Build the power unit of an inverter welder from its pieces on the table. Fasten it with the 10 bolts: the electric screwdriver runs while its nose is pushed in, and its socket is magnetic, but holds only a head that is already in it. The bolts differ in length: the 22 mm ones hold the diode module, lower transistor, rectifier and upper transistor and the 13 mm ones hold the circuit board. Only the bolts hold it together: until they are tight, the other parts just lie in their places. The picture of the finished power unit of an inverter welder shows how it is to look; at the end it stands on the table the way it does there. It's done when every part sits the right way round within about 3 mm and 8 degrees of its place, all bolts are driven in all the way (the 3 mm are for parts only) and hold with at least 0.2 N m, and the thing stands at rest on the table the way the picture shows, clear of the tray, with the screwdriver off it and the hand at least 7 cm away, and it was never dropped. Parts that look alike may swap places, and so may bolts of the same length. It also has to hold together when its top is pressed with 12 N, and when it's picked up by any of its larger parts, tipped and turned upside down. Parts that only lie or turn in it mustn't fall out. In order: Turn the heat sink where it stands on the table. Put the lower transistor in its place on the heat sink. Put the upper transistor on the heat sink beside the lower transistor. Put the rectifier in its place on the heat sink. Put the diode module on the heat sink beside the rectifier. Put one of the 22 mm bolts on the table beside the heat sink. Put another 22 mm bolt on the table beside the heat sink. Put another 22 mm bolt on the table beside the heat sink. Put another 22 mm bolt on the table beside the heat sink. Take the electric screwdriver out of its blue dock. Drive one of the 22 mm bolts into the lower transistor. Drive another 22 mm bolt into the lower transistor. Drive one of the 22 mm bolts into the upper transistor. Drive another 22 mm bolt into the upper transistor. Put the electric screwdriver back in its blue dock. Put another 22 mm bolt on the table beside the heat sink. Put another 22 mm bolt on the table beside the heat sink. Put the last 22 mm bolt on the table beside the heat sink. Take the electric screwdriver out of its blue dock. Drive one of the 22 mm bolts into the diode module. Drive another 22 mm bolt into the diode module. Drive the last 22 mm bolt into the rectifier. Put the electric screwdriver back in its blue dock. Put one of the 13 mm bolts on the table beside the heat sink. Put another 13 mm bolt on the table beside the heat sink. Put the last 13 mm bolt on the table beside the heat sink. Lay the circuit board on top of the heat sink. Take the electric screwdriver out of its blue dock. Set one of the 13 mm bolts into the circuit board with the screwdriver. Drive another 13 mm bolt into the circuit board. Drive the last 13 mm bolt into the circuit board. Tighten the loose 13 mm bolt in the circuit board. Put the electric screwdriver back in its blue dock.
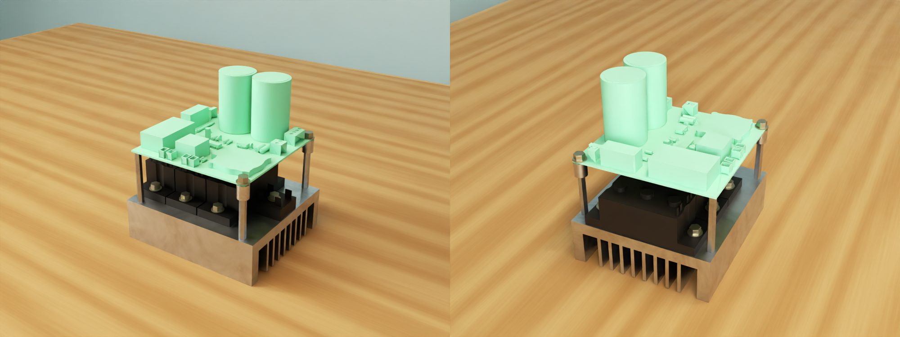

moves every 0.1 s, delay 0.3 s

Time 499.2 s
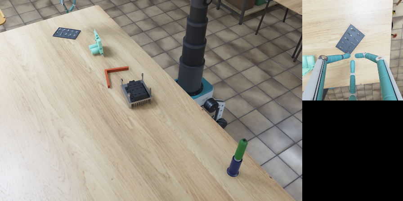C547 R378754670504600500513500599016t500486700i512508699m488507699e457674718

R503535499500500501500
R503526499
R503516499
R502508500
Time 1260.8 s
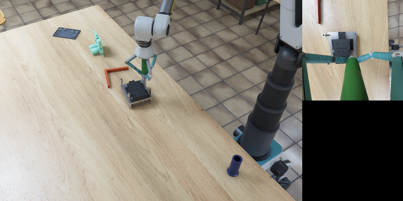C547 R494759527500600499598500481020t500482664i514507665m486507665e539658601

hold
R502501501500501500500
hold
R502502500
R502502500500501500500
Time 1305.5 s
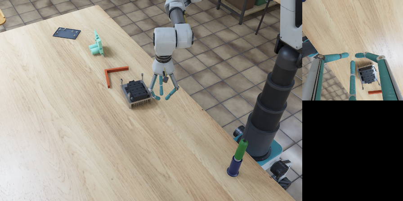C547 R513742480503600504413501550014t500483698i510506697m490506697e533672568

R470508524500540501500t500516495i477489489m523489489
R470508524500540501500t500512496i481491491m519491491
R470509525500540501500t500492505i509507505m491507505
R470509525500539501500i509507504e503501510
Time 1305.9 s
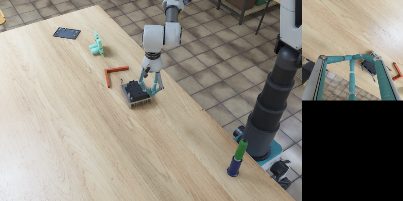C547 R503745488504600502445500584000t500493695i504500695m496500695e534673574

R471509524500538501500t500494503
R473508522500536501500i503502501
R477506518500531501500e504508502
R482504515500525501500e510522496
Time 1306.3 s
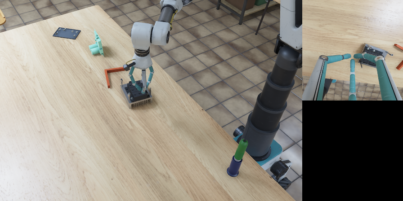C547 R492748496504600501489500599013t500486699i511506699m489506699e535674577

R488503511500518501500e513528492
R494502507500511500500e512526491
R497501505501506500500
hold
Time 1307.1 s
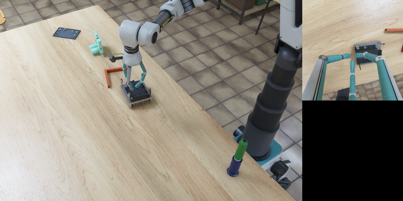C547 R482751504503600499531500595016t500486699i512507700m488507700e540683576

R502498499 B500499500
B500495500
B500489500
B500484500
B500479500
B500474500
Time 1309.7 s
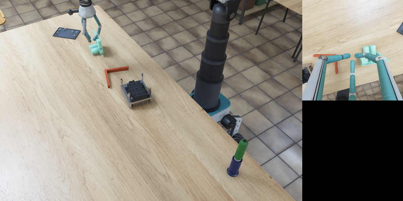C547 R420751597503600499531499595016t500486699i512507700m488507700e480683666

B501436500
B501439500
B500441500
B500444500
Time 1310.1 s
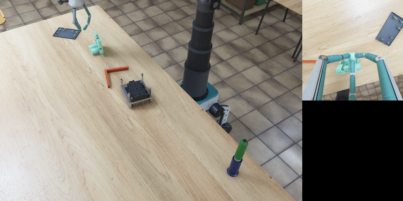C547 R404751622503600499531500595016t500486699i512507700m488507700e464683690

B501447500
B501450500
B500453500
B500458500
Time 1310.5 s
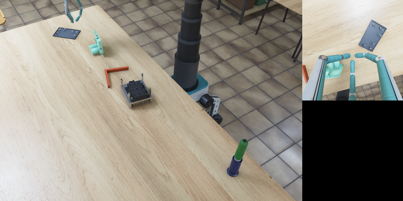C547 R390751642503600499530500595016t500486699i512507700m488507700e449683712

B500463500
B500467500
B500472500
B500477500
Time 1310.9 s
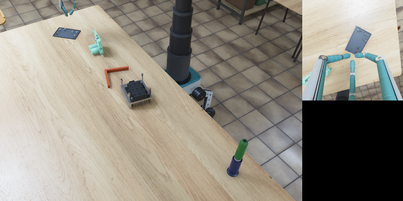C547 R379751659503600499531500595016t500486699i512507700m488507700e438683729

B500482500
B500486500
B500491500
hold
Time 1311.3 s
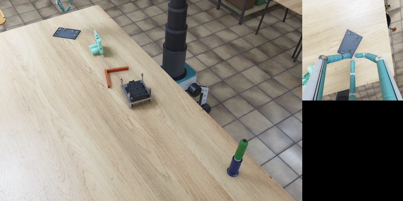C547 R373751668503600499530500595016t500486699i512507700m488507700e431683739

hold
hold
hold
hold
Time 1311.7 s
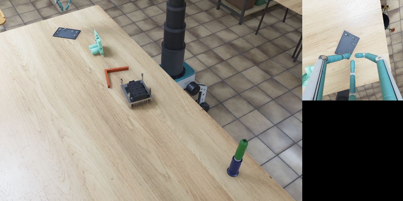C547 R371751671503600499530500595016t500486699i512507700m488507700e429683743

hold
hold
hold
hold
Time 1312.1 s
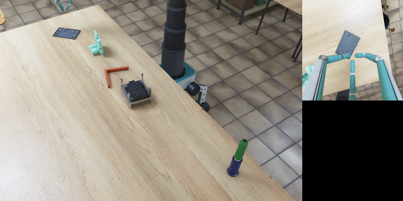C547 R372751670503600500530499595016t500486699i512507700m488507700e429683743

hold
hold
hold
hold
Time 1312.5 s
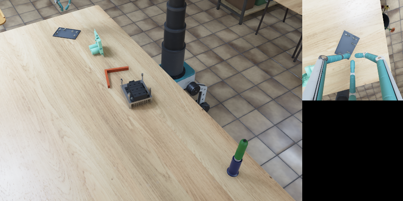C547 R371751671503600499531500595016t500486699i512507700m488507700e429683743

hold
R502502500
R502506500
R504515500
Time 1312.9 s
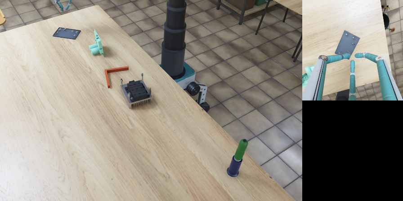C547 R371751671503600499530499595016t500486699i512507700m488507700e429683743

R506524500
R508534501
R508541500
R508543501
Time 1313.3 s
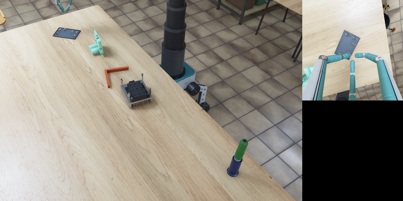C547 R372754671503600499531500595016t500486699i512507700m488507700e429684743

R507540500
R507532500499501501500
R505522500e504506499
R504513500
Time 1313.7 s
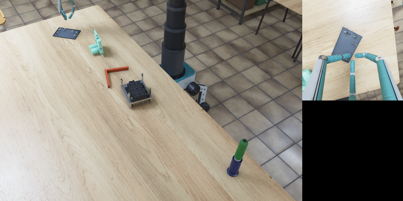C547 R374768671504600500530499595016t500486699i512507700m488507700e432689742

hold
R501501500
R501499500
hold
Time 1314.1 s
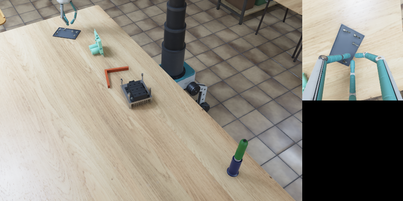C547 R375776671503600499531500595016t500486699i512507700m488507700e434692742

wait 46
R499500499
R495503499
R488507498
R482511497501499500500
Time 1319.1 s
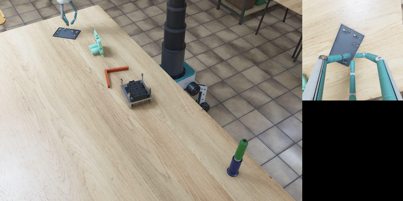C547 R375776671503600499531500595016t500486699i512507700m488507700e435692742

R480514497
R481515497
R486514498500500500500
R493514499
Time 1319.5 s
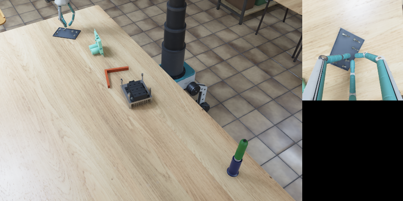C547 R370779670503600499531500595016t500486699i512507700m488507700e434692738

R498512499
R500509500
R501506500
R501504500
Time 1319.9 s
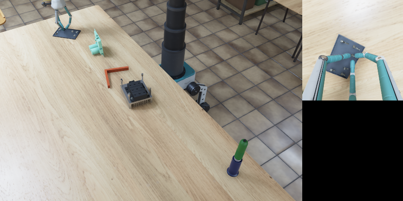C547 R366785670504600499531499595016t500486699i512507700m488507700e433692731

hold
hold
hold
hold
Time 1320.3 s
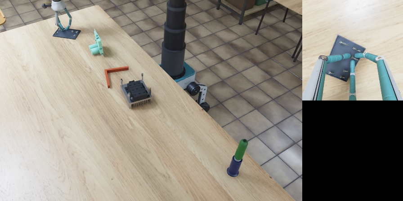C547 R365787670504600499531499595016t500486699i512507699m488507700e433693730

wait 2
Rt500501500i499499500m502499500
Rt500503499i496498498m505498498
Rt500505499i494496498m507496498
Rt500504499
Ri497498499
Rt500503499i497498499m503498499
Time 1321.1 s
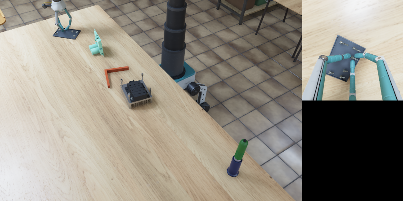C547 R365787670504600499531499595013t500487699i511506699m489506699e433693730

hold
R502500500
hold
hold
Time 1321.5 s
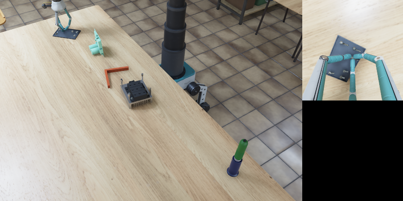C547 R365787670503600499531500595007t500489698i508505698m492505698e433693730

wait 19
Rm503497499
hold
hold
hold
hold
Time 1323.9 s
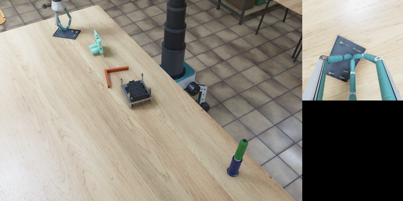C547 R365787670503600499531500595006t500489698i508505698m493504698e433693730

Rm503498499
hold
Rt500502500
hold
R502498500
R502495500
R502490501
R503482499500499500500t500503499
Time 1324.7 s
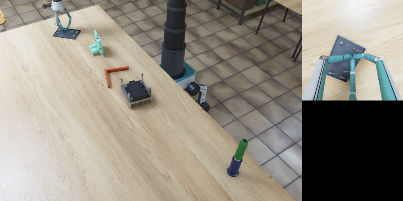C547 R365787670503600499531500595006t500489699i508505698m493504698e433693730

R506474497500497500500e495492510
R512468492500494501500
R519465487500490501500
R529465481500485501500
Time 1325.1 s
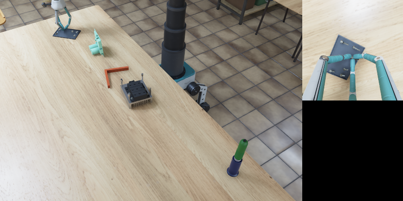C547 R366784670504600499530500595006t500489699i508504698m493504698e433693731

R537466475500480501500
R543467470500477502500
R546467466500475502500e498496503
R547467465500474502500
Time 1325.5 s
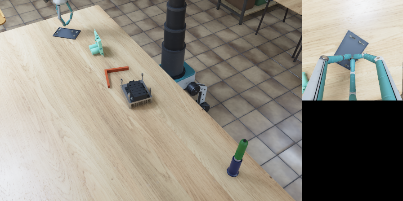C547 R372773665502600499518500598006t500489699i508504698m493504698e432691736

R548468465500473502500
R549470465500473502500m502497499
R550473466500473503500
R550477465501473503500e497498485
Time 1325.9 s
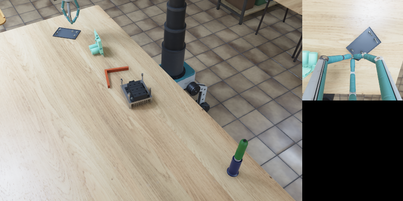C547 R387762654499600500489500599006t500489699i508504698m493504698e432690737

R552482464501472503500m503498499
R553487463501472503500
R554493463501471503500
R554496462502471503500i498497500
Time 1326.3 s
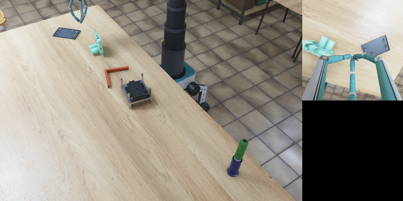C547 R403754642496600499458499591006t500489699i508504698m492504698e431690733

R555498462502470503500e502503467
R554498461502470504500
R554498461502470504500i497498499
R555499461502471504500e505500460
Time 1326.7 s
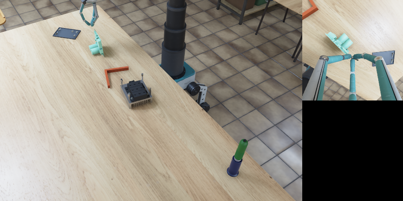C547 R420752629492600499431495572006t500489699i508504699m493504698e431691724

R555500462502471504500
R555501462503471504500
R555503462503470504500
R554504462503471505500m502498499e514497453
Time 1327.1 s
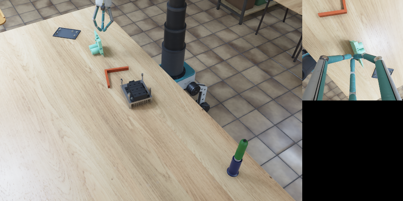C547 R438752616488599498411490544006t500489699i508504699m493504698e433692711

R554507462503471505500
R553509463503471505500i497497498
R552510463504472504500e520494454
R547510467504475504500
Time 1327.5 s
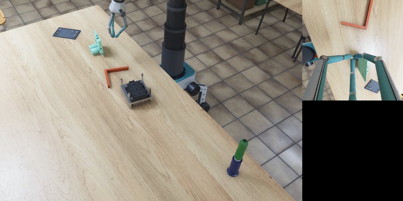C547 R455753604483599497402484511006t500489699i508504699m493504698e436692695

R541508472503479504500i498498499
R531506479502484503500
R522503485501488502500
R513502491
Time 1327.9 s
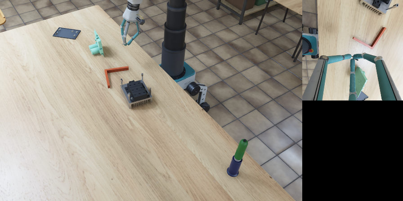C547 R471757592479598496404479480006t500489699i507504698m493504698e443690679

R507500496
hold
R502499500500499500500
hold
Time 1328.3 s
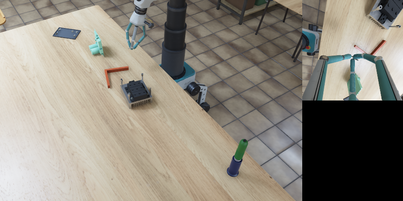C547 R478758587478597495408477467006t500489699i508504698m493504698e447689672

hold
Ri498497499
B500505500
B500516500
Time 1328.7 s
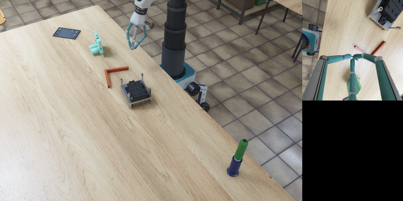C547 R478758587478597495409477466006t500489699i508504698m493504698e448689672

B500531500
B500545500
B499555500
B499560500
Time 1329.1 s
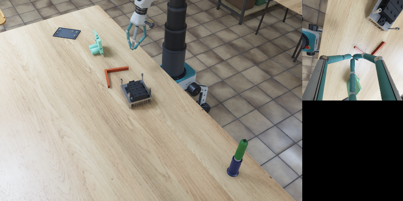C547 R479758585478597494409478466006t500489699i508504698m493504698e449689669

B500560500
R497499505 B500555499
B500547499
B500537500
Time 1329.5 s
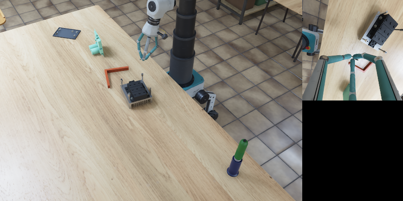C547 R496758561477597496409477466006t500489699i508504698m493504698e464689648

Ri497498499m502497499 B500526500
B499514500
hold
Rm502498499
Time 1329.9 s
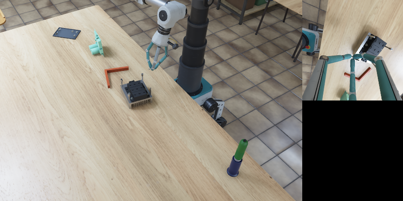C547 R505758546477597495409477466006t500489699i508504698m493504698e472689635

hold
Ri498497499
hold
hold
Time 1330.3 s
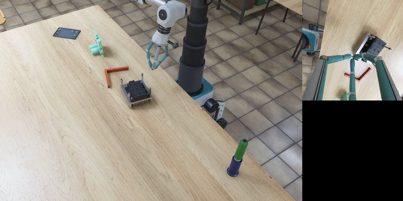C547 R505758546478597495409477466006t500489699i507504698m492504698e475689631

hold
hold
hold
hold
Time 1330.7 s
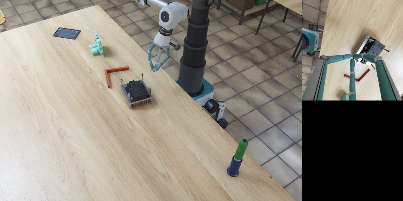C547 R507758544477597495409477466006t500489699i508504698m492504698e476689629

hold
hold
B500500500
R502501499
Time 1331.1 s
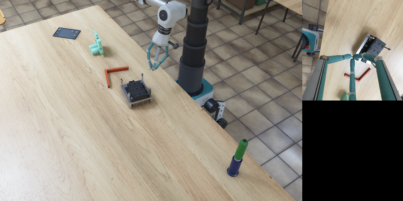C547 R505758546478597495409477466006t500489699i508504698m492504698e475689630

R500505501
R499512502
R499522501
R500530500
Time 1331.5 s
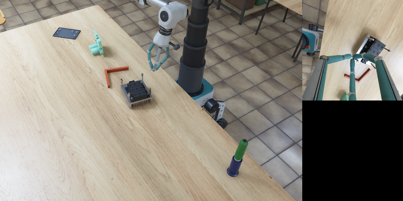C547 R506758544478597495409477466006t500489699i508504698m492504698e476689630

R500535499
R501532497500500500500
R502526497e506506500
R501516498
